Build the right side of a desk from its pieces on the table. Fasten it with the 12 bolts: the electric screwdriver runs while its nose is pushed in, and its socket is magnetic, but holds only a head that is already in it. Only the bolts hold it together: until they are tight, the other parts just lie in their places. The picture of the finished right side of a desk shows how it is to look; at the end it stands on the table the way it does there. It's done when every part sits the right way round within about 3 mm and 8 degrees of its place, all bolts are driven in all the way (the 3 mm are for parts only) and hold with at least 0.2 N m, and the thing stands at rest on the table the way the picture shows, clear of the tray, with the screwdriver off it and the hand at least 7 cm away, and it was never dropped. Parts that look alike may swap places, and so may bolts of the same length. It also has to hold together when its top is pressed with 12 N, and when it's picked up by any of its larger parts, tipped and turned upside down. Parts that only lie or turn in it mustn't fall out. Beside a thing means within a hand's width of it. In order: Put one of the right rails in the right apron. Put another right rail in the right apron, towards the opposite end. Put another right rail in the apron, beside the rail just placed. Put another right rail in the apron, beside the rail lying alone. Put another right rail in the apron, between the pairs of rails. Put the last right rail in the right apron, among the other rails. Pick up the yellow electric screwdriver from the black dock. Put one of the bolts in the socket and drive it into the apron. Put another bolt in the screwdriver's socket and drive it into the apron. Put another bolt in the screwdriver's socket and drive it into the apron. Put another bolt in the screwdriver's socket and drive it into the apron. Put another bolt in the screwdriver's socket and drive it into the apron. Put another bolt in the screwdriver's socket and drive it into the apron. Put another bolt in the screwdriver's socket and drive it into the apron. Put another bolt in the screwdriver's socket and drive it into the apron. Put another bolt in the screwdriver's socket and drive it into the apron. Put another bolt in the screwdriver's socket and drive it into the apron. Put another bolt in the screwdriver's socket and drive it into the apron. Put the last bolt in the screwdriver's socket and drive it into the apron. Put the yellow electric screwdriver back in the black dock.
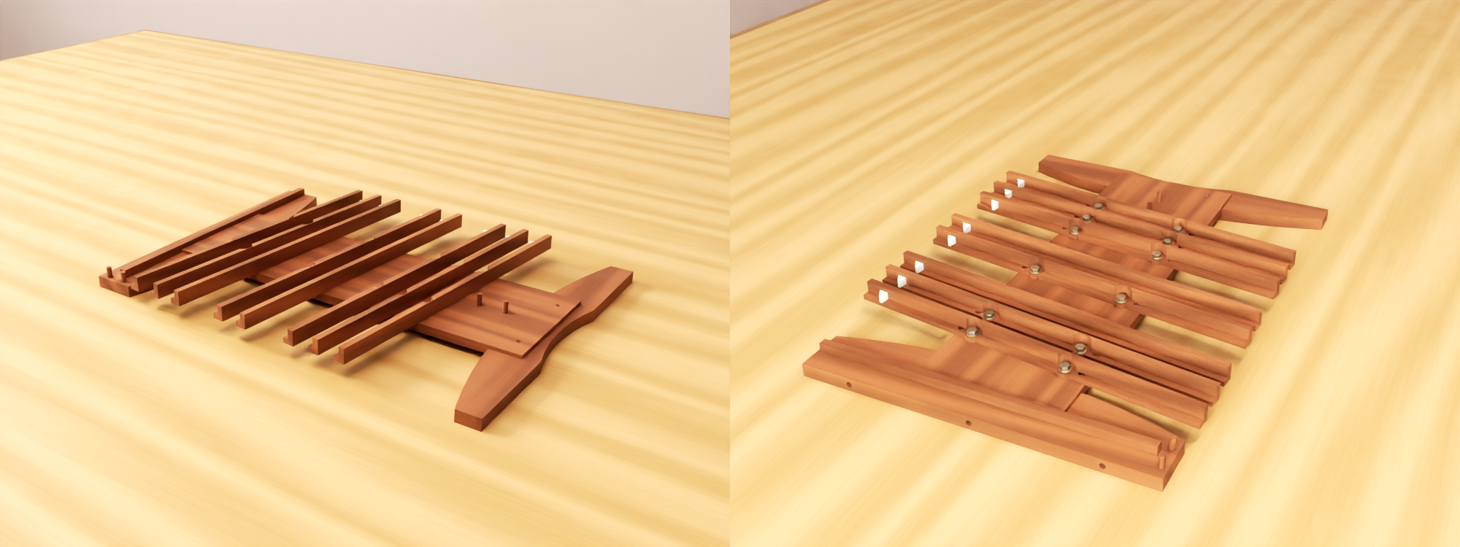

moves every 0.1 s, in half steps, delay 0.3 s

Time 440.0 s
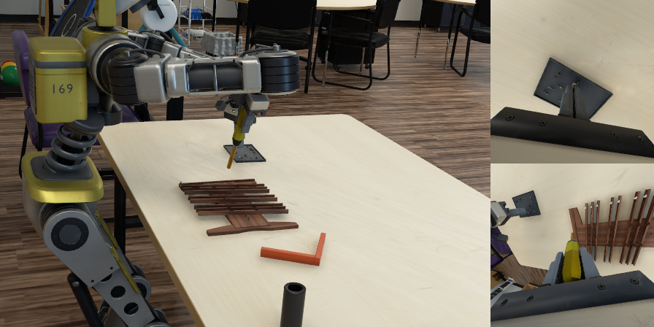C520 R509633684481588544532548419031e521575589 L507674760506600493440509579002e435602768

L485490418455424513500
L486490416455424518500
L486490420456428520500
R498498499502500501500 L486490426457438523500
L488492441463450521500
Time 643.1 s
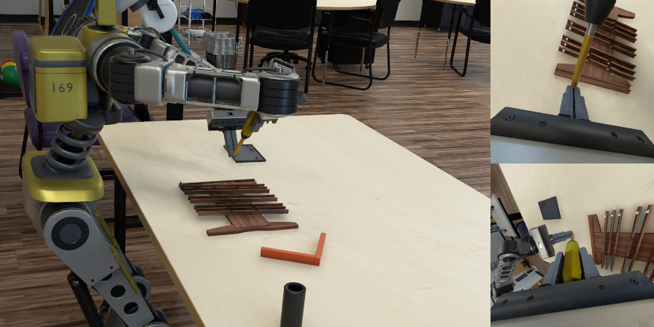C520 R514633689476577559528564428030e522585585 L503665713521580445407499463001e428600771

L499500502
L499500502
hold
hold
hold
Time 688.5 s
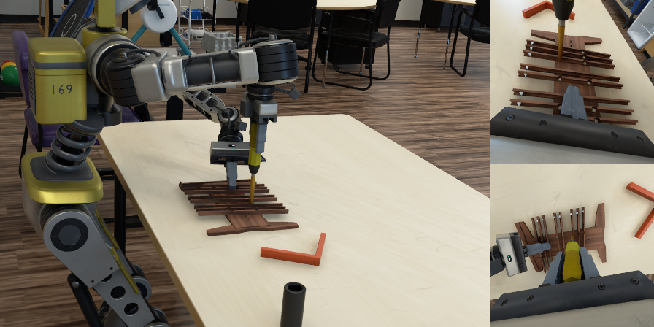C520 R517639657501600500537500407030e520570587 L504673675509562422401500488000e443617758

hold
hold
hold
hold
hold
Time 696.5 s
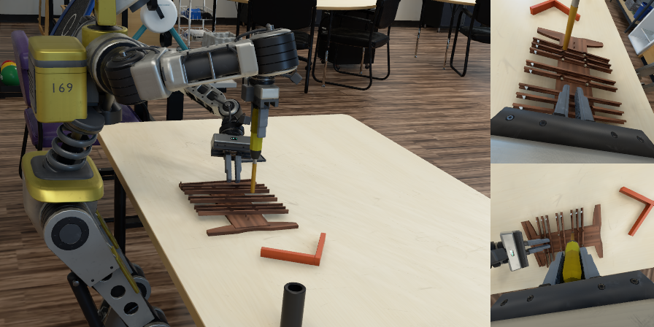C520 R517630657501600500537500407030e519565586 L504669678509564424403488479012e444612760

L513504562511438561500
L513504562510436557500
L514504563511434555500e509460504
L514504563512432553500
L514502563513430551500
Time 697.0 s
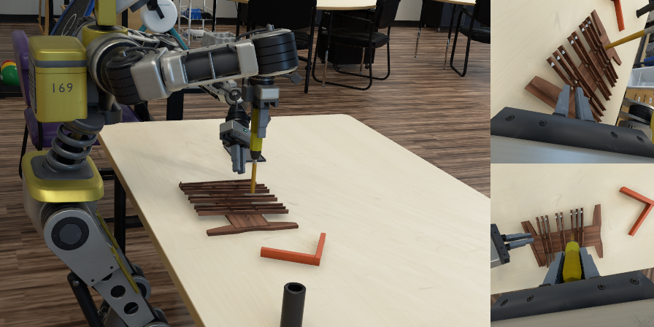C520 R517630657501600500537500407030e519565586 L508669694507575434444448435012e444602763

L514502565514428549500
L514500565513428547500
L512500564512426544500
L511500566513424540500
L514502565514424539500
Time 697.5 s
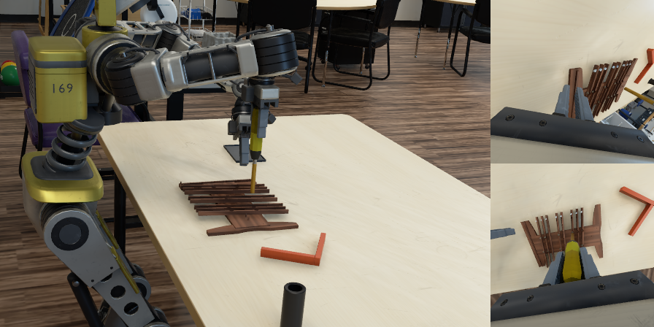C520 R517630657501600500537500407030e519565586 L512669711506585448522448418012e447593764

L516502564515424537500
L516502564514422534500e519474486
L515500565515420530500
L514500563514418528500e513490490
L512504564515418526500
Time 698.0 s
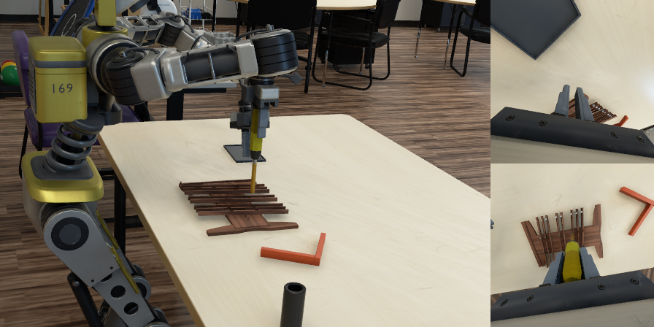C520 R517630657501600500537500407030e519565586 L515670729505592462585477453012e449586762

L512502564516418524500e509506493
L514500563515418520500
L512504564516416518500e510512491
Re497496501 L514502563515416515500
L512502564517416512500e514508488
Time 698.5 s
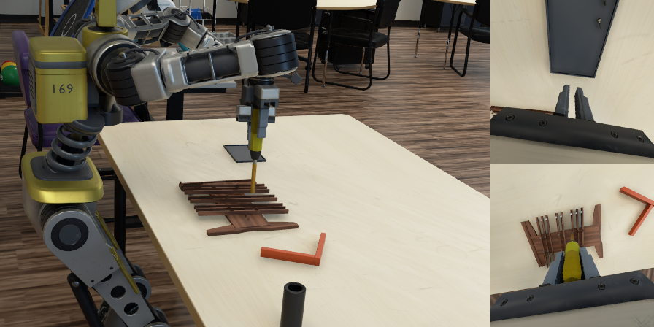C520 R518630657501600500537500407030e519565585 L519670747503597478597503525012e453584760

L511502561516418509500
L508508553515430506500
R500496500 L510506543512446503500
L506510527508466501500
L503510514504484500500
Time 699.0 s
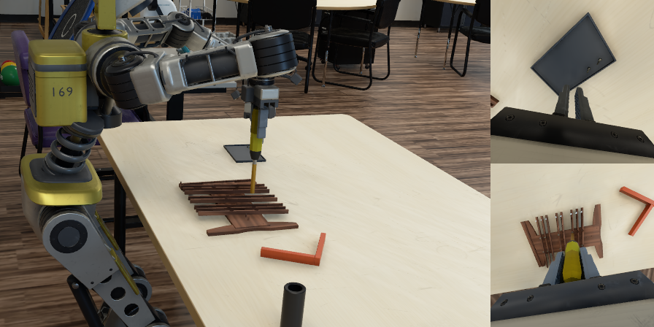C520 R517630657501600500537500407030e518565585 L522671764501600494550505586012e457587756

L500508504502494501500
L499504502500498500500
hold
hold
hold
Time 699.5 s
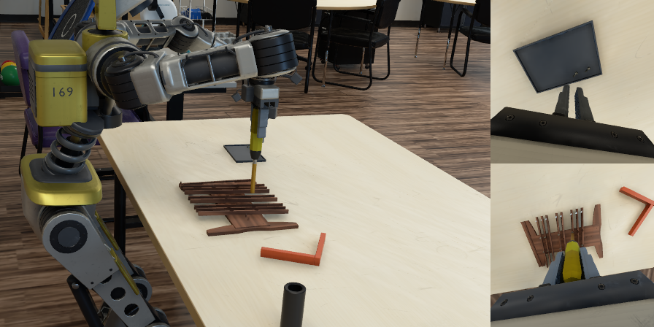C520 R517630657501600500537500407030e518565585 L523673771500600500523500597012e459589754

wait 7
L500500500500500500503
L497500501500502500500
L495504502500504500500
L487508505499510497500e482506516
Re500500500 L477516508499516497503
L474520510499518497496
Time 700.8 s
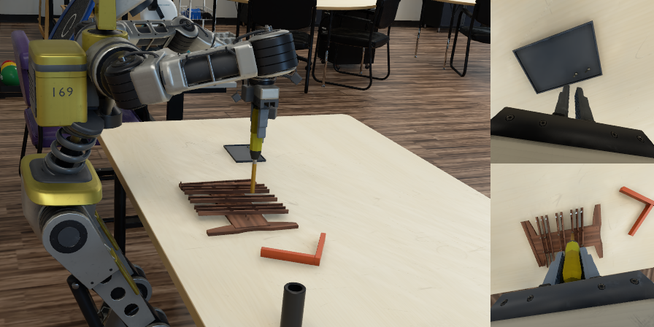C520 R517630657501600500537500407030e518565585 L523673771500600500524500597012e459589754

L473522508499518497500
L480514507500514496500
L485518504499508497500
L492514503498504499500
L497508501
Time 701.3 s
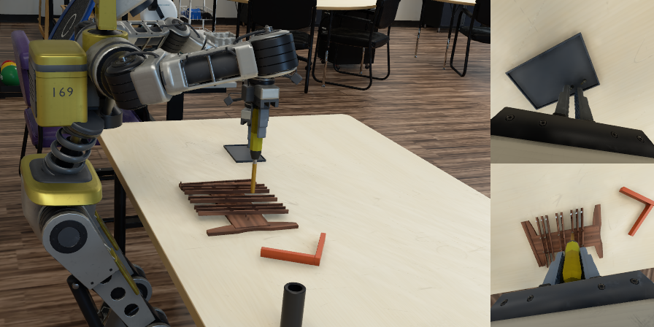C520 R517630657501600500537500407030e518565585 L517677773503600499537500593011e453591760

L497508501
L497508501
hold
L497508501501500503489
hold
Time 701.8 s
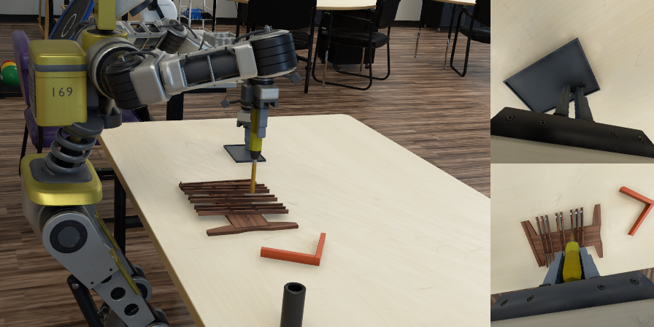C520 R517630656501600500537500407030e518565585 L516679773504600498540500592011e451592761

hold
hold
hold
L496506500500500500500
hold
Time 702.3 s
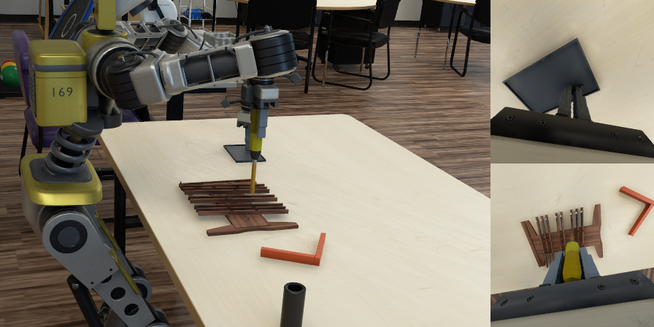C520 R517630657501600500537500407030e518565585 L516679773503600499540500592006e451592761

L490506502
L484504506
L481504509
L482504507
L487502505
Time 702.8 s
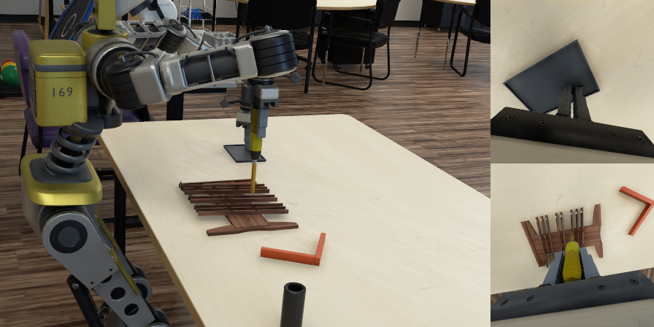C520 R517630657501600500537500407030e518565585 L515679773504600499540499591006e450591761

L492502503
L496502500
L497502501500500500514
L500502500500500500505
hold
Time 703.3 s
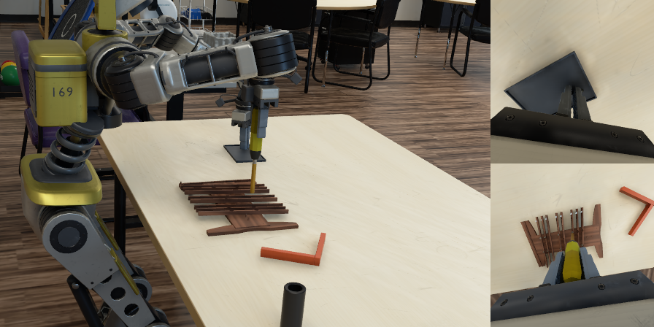C520 R517630657501600500537500407030e518565585 L512679775503600499540500592006e447590763

hold
hold
hold
L503500499
L508500497
